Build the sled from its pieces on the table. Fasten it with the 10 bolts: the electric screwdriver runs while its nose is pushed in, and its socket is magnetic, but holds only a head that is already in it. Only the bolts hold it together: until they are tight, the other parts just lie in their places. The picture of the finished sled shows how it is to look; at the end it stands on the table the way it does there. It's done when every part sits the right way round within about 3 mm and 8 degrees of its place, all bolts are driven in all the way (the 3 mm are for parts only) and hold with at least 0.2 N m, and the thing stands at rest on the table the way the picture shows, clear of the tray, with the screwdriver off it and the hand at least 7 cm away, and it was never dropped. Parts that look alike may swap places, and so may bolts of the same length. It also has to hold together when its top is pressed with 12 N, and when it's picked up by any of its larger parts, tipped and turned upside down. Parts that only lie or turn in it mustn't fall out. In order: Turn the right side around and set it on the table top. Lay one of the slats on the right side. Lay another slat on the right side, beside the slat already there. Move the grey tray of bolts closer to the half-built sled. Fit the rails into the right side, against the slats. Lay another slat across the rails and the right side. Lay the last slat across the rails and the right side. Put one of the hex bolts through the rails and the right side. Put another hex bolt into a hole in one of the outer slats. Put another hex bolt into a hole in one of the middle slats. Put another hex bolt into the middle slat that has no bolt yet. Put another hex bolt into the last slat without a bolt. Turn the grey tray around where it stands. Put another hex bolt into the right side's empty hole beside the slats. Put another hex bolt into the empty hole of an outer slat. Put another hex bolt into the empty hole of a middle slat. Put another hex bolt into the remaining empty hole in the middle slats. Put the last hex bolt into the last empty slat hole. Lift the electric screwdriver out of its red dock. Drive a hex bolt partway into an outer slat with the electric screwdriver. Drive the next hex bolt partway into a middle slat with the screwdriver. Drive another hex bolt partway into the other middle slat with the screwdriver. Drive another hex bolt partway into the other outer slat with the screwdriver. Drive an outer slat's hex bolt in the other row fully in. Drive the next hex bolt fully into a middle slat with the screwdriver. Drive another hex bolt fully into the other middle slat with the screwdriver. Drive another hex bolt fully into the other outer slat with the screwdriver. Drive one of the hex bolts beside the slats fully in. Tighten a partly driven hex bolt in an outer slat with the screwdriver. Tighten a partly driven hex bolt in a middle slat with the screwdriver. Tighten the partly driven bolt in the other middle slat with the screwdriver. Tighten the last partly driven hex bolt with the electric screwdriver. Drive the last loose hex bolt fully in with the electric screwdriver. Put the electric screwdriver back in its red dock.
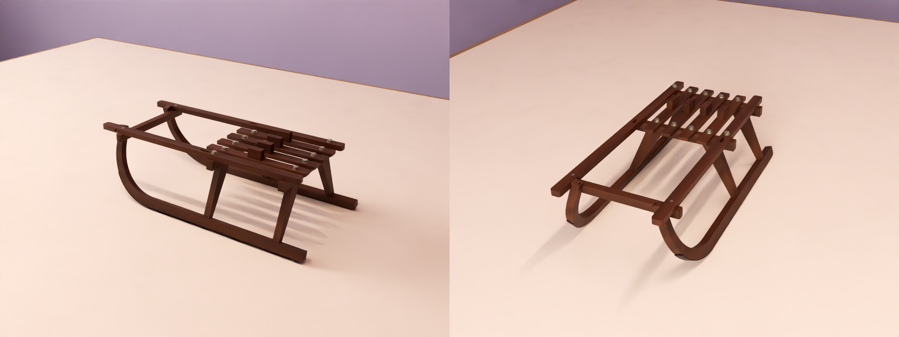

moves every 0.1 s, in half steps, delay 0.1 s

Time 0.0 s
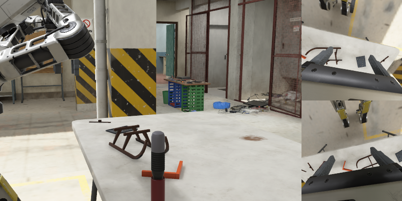C509 R422525532500600500470500595110e452499472 L420534619500600500469500595110e352478645

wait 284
R500502500 L500502500
hold
Re503492497 Le503486505
Le504474507
Le504472507
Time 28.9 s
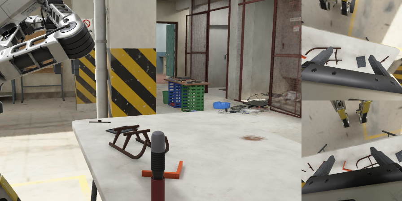C509 R422525532500600500470500595110e452498472 L420534619500600500469500595110e353477645

Le505478505
R500500500 L500500500e503480505
R500498500 L500498500
hold
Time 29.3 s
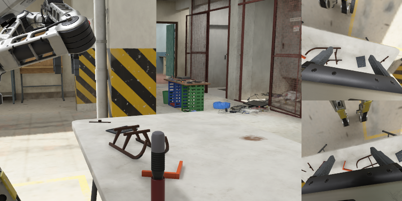C509 R422525532500600500470500595110e453495471 L420534619500600500469500595110e354471647

hold
hold
hold
hold
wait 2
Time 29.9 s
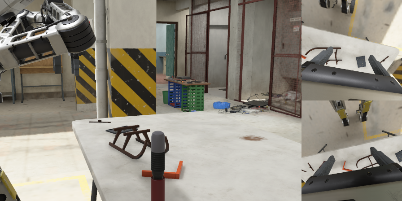C509 R422525532500600500470500595110e453495471 L420534619500600500469500595110e354471647

hold
L501500502500502498500
L507500504499504494500
L513500507499506489500e489502503
L517500513498508485500
L523498516498510481500e480506505
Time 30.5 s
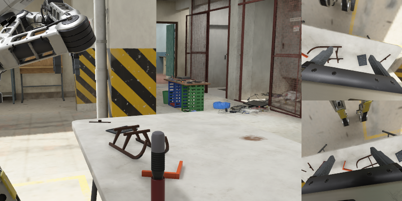C509 R422525532500600500470500595110e453495471 L421534620505600499472502596110e352471647

L528496519500514475500e477504502
L534494521501516471500e472508505
L537492524502520467500e469514507
L539488526505522464500e467518510
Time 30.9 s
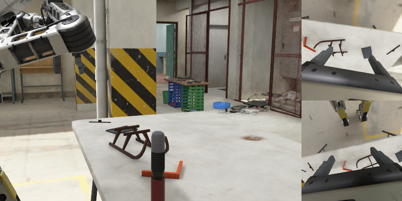C509 R422525532500600500470500595110e453495471 L427533624522597497482507598110e347473648

L541482527508526461500e465520510
L545476528511528455500e463524509
L547470528514530452500e462530511
L545464526517532449500e464534512
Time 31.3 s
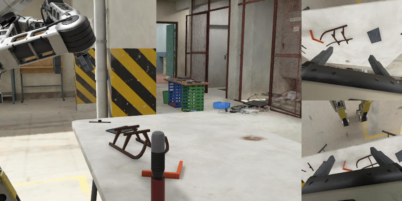C509 R422525532500600500470500595110e453495471 L437530630550587495504503600110e340477650

L542458521522534446500e464538512
L540450514529534441500e466542512
L536440511534534438500e468546511
L531430508541532434500e473550510
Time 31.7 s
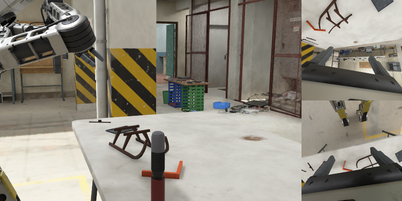C509 R422525532500600500470500595110e453495471 L446520634579560491526480594110e332486653

L524418504551530428500e477554511
L514410495558528426500
L502408484562524425500
L490412467564524425500
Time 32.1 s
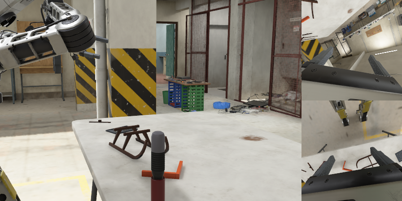C509 R422525532500600500470500595110e453495471 L451503635597517484523433571110e327498655

L479418445568524426500
L467428426568524424500
L458442411568526424500
L448462403567528428500
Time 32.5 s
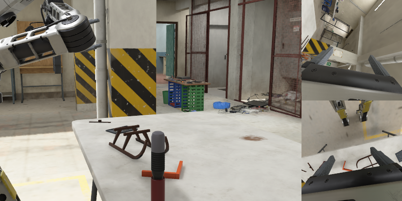C509 R422525532500600500470500595110e453495471 L447485623589474463483405526110e327508657

L443484397566528432500e529534507
L441504399568528434500e532522506
Re500504502 L438522400567530438500e535518507
L439544405566532442500e538516505
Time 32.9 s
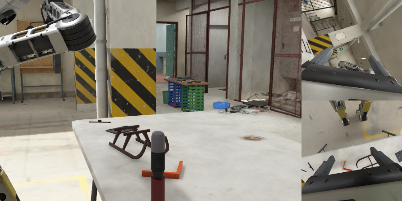C509 R422525532500600500470500595110e453493471 L435480601560462429436424487110e334516659

L435558406571534439500e542508506
L442574420570534443500e542498504
L449588438568536449500
L455596456567536453500e543492502
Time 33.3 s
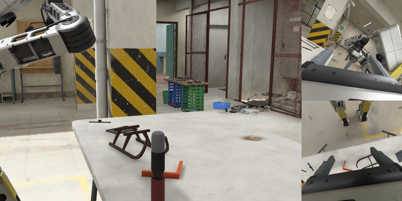C509 R422525532500600500470500595110e453495471 L422493581526486405407469479110e342518660

L463602474567536455500e539484501
L471600491566536459500e537480499
L480598507564536464500e537480499
L486594523564534466500e533476498
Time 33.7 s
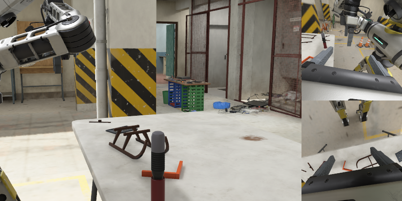C509 R422525532500600500470500595110e453494471 L413514575502531405400509501110e351515660

L495586536563532470500e532476497
Re498506501 L503572546560528474500
L509560556557526477500e526474496
Re498504501 L512548561556522483500e520460495
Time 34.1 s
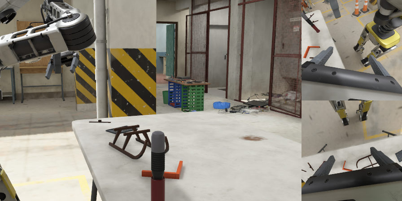C509 R422525532500600500470500595110e453494471 L412533582493572431409524534110e358512659

L514536561551520484500
L514528561547518487500e516478494
L516516560544514488500
L514510553539512491500e512476495
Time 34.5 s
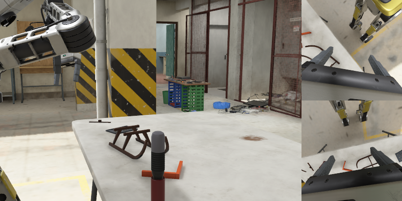C509 R422525532500600500470500595110e453495471 L415542596495593465419517556110e361505658

L511504546532510494500
L511500540528508495500
L508500533524506496500e505484495
L506498524517504496500
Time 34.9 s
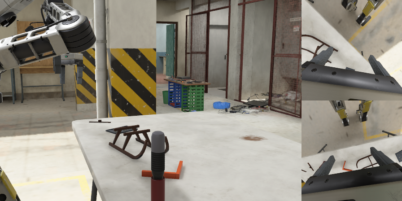C509 R422525532500600500470500595110e453495471 L417543607499600493425504566110e364500657

L504496516511502499500
L502498509504502499500
hold
hold
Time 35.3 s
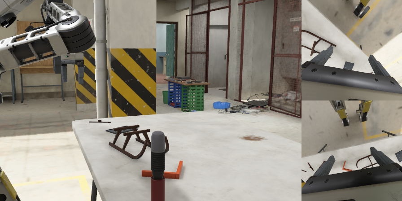C509 R422525532500600500470500595110e453495471 L418543610500600499426500567110e364499657

hold
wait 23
B504500500
B515500500
B530500500
